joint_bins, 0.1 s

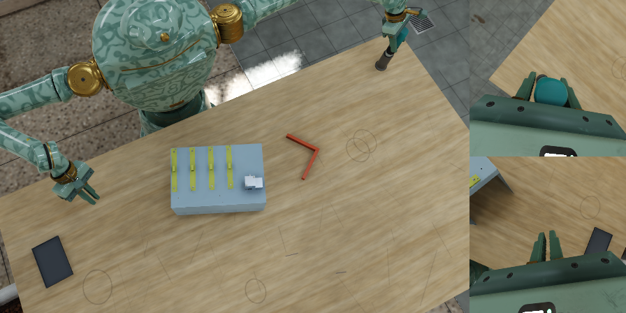R joints 74 96 -42 133 -112 86 -25, 445 -366 212, 46 15 -87, 60 -78 18, 9. L joints 118 101 -90 59 114 -87 10, 355 812 164, 40 22 -89, 46 -89 -1, 46. Torso joints 196. Base. Camera 864 -83 1384, -29 13 -95, 43 90 0

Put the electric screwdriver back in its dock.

128 128 128 128 128 128 128 22 128 130 135 131 127 120 132 156 128 128 128 128
